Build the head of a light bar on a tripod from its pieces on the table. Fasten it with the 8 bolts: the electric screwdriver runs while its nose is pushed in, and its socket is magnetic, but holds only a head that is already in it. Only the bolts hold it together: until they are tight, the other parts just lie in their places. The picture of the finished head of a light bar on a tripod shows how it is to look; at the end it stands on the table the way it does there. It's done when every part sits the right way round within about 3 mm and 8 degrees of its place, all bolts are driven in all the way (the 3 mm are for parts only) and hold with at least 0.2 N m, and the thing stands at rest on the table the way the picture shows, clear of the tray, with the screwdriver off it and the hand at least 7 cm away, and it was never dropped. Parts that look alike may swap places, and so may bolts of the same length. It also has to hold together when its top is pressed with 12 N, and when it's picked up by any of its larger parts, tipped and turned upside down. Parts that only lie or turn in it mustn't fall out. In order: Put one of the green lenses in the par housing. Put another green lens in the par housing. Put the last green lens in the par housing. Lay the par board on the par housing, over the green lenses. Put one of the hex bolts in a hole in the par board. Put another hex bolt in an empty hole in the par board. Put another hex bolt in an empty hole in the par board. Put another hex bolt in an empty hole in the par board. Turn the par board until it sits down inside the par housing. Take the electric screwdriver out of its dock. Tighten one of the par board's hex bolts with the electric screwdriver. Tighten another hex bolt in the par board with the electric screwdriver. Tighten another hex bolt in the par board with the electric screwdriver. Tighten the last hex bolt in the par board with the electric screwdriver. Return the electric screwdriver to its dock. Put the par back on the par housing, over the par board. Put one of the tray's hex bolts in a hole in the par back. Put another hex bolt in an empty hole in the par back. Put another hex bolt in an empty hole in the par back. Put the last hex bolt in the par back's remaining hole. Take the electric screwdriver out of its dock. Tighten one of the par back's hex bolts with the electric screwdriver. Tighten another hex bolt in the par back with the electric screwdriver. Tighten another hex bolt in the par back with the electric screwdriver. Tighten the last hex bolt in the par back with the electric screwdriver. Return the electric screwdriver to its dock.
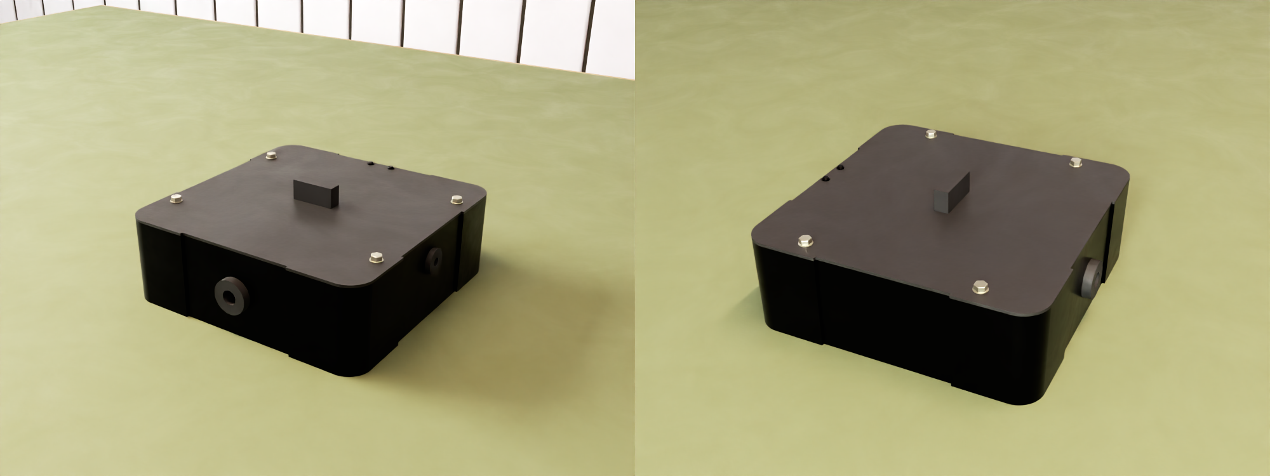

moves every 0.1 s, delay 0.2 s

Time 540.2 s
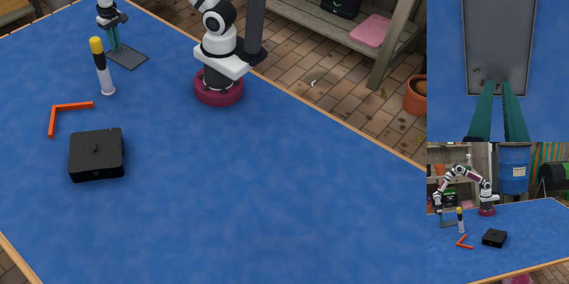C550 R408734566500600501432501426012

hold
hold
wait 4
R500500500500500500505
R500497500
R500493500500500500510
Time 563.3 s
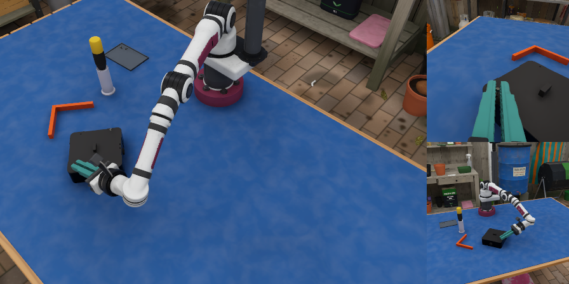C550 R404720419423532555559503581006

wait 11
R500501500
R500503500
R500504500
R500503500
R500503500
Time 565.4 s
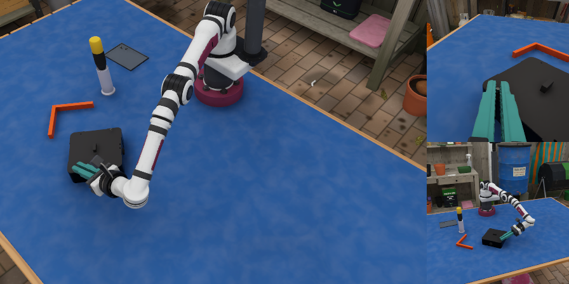C550 R404722419423532555559503581006

hold
hold
hold
hold
hold
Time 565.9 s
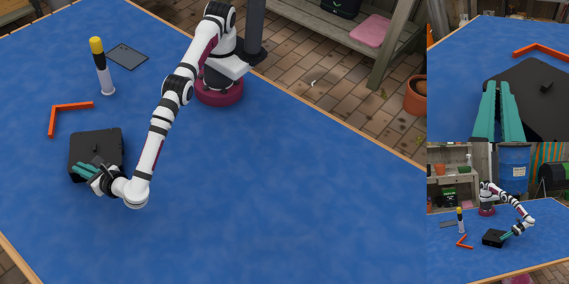C550 R404722419423532555559503581006

hold
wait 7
R500503500500500500514
R500502500500500500506
R500502500499500499500
hold
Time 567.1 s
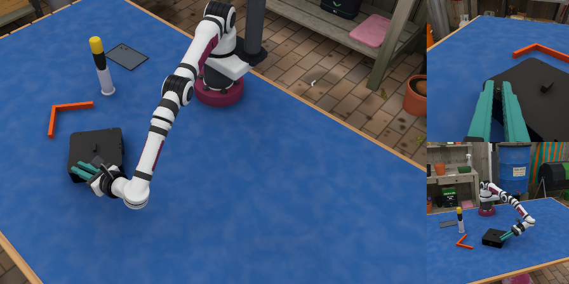C550 R404722419423531555559503581018

hold
hold
hold
hold
hold
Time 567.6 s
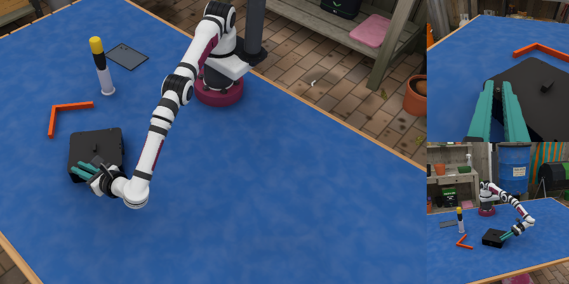C550 R404722419423532555559503581012

hold
hold
hold
hold
hold
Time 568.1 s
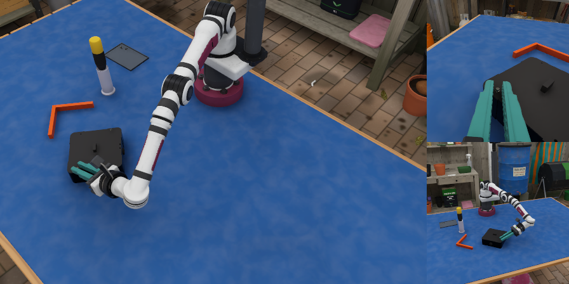C550 R404722419423532555559503581012

hold
hold
hold
hold
hold
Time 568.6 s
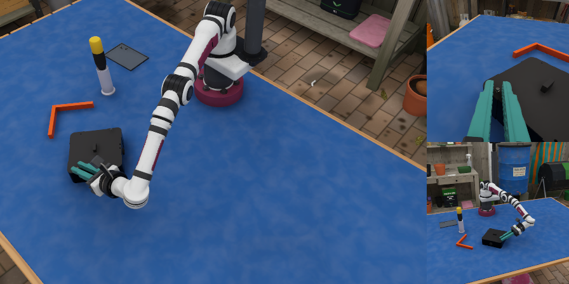C550 R404722419423532555559503581012

hold
hold
hold
hold
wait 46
R500495501
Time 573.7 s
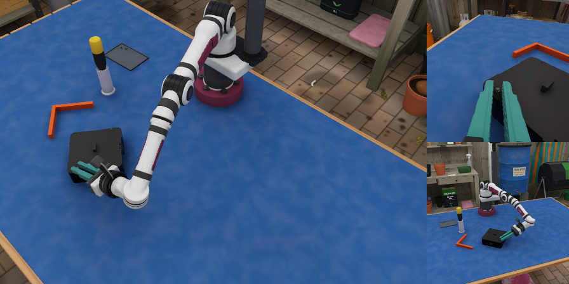C550 R404722419423532555559503581012

R499487502
R495475507499501499500
R491466514498501497504
R489459521497502496500
R488456525496503496500
R486461532496504495500
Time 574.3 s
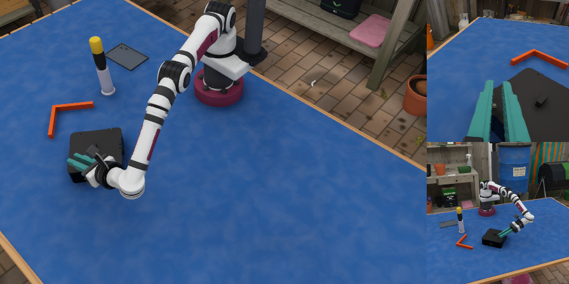C550 R402713421423534554559503581012

R486468539495504493500
R486479546494505492500
R486488551493506492500
R486496553493506492500
R487499552493505492504
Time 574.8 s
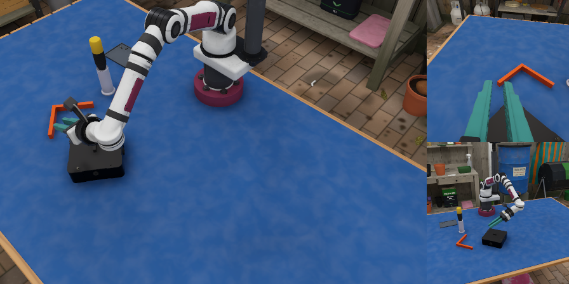C550 R395696439430547554563504577016

R488501552492505492500
R488502553492506492500
R488501553492506492500
R488499552492505492500
R489498552492505492500
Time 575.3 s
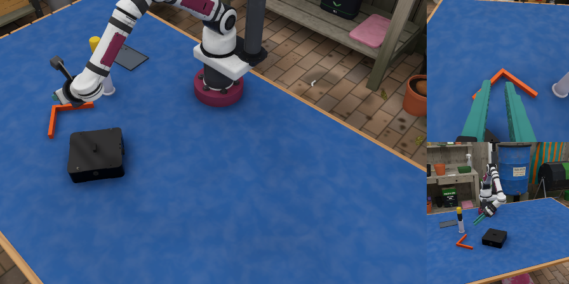C550 R388696465442563552570505571020

R491498552492505492500
R494498553492505492500
R496498554492505492500
R501498553491505493500
R506499553491505493500
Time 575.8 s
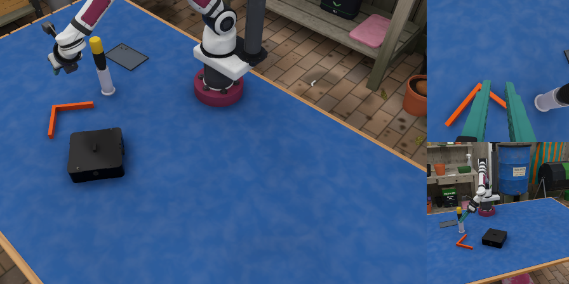C550 R383695489455576547576505565020

R512499552491505492500
R516499551491505492500
R518498551491505493500
R519498552491505493504
R518499551491505492500
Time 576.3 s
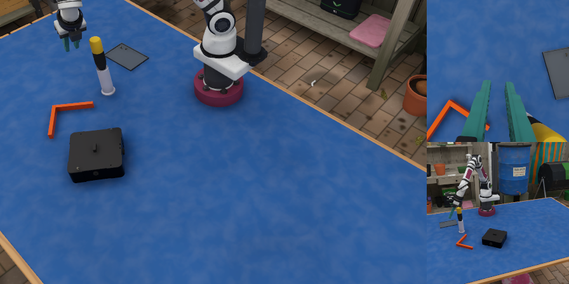C550 R387695519471589535582505557020

R518500550491505492500
R519501549491505493500
R521503548490505493500
R520511547490505493500
R519520545491504494500
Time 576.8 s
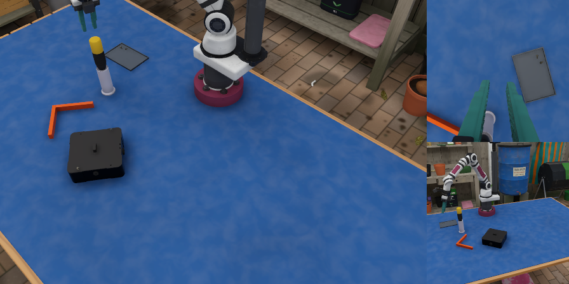C550 R396695545484597520587504549024

R517532539493504495503
R515541532494503495500
R513547523495502496500
R512550515497502497495
R511549511498501498500
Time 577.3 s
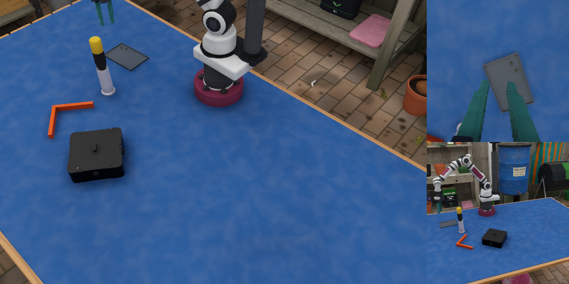C550 R405707566495600505591502542027

R510546510498501499500
R507537508
R504526505
R501513502500500500500
R500505500
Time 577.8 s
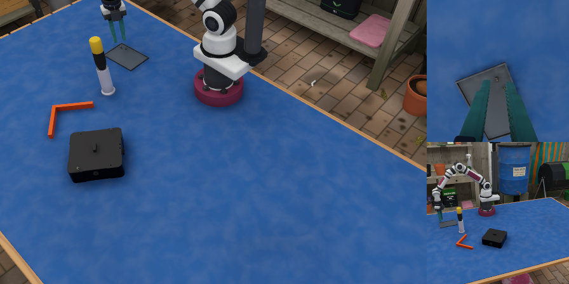C550 R410730573498600500592502540022

hold
hold
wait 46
R500500500500500500497
R499501500500497500507
R499502500500494500490
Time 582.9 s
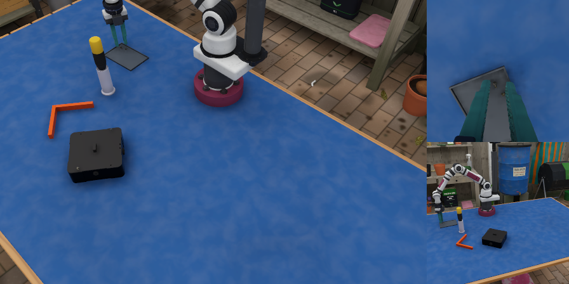C550 R410733573498600500592502540022

R498503501500490500494
R497503501500488500491
R498502500500489500500
R498501500500491500500
hold
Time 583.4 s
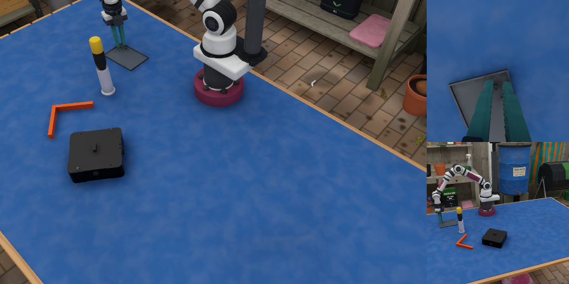C550 R409734573499600500585501553011

hold
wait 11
R500501500
hold
R500503500
R500504500
